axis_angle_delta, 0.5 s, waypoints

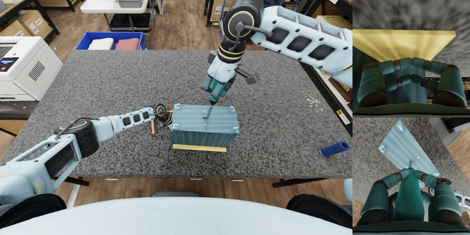R 439 -130 1108, 1 1 -100, -70 71 0, 6, tips 22 -10 128, 19 12 129, -19 5 127, -19 -8 128. L 463 -59 781, -4 -67 -74, 100 -6 0, 0, tips 19 7 108, 19 -5 107, -19 -6 108, -19 6 108. Base. Head 0 58. Camera 122 -1 1459, 53 0 -85, 0 -100 0

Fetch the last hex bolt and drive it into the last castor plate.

right position: 0.0 0.1 -0.6; rotation: 0.52 0.85 -0.09 0.1; gripper: 0.0; thumb: -0.3 2.0 -1.1; index: 0.0 -3.3 -2.2; middle: 0.0 -2.5 -1.8; ring: 0.0 2.8 -2.1
left position: 0.0 0.0 0.0; thumb: 0.0 -0.2 -0.2; index: 0.0 0.4 -0.2; middle: 0.0 0.5 -0.3; ring: 0.0 -0.5 -0.3
base: 0.0 0.0 0.0
